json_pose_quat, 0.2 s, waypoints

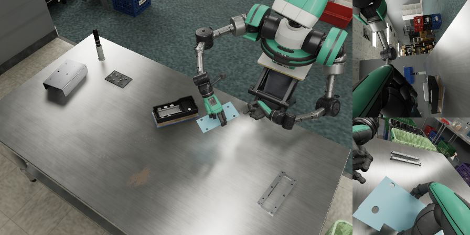R 595 -121 158, -19 13 -97, 57 82 0, 82, tips 15 1 125, 23 97 126, 6 97 125, -10 43 56, -22 42 51. L 494 -22 150, 43 -77 -47, 76 59 -27, 0, tips 21 -44 81, 17 -47 124, 7 -43 74, -10 -41 66, -22 -39 59. Base. Camera 1529 248 1349, -53 -35 -77, -55 83 -1
{"right": {"position": [0.595, -0.121, 0.158], "rotation": [0.109, -0.294, -0.949, -0.035], "gripper": 0.082, "thumb": [0.015, 0.001, 0.125], "index": [0.023, 0.097, 0.126], "middle": [0.006, 0.097, 0.125], "ring": [-0.010, 0.043, 0.056], "little": [-0.022, 0.042, 0.051]}, "left": {"position": [0.494, -0.022, 0.150], "rotation": [0.399, 0.313, 0.797, -0.327], "gripper": 0.000, "thumb": [0.021, -0.044, 0.081], "index": [0.017, -0.047, 0.124], "middle": [0.007, -0.043, 0.074], "ring": [-0.010, -0.041, 0.066], "little": [-0.022, -0.039, 0.059]}, "base": [0.000, 0.000, 0.000]}

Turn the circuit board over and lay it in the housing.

{"right": {"position": [0.595, -0.116, 0.134], "rotation": [0.110, -0.322, -0.939, -0.038], "gripper": 0.067, "thumb": [0.016, 0.016, 0.126], "index": [0.023, 0.089, 0.127], "middle": [0.006, 0.092, 0.125], "ring": [-0.011, 0.043, 0.056]}, "left": {"position": [0.504, -0.032, 0.149], "rotation": [0.408, 0.317, 0.794, -0.321], "thumb": [0.020, -0.045, 0.081], "little": [-0.023, -0.038, 0.059]}}
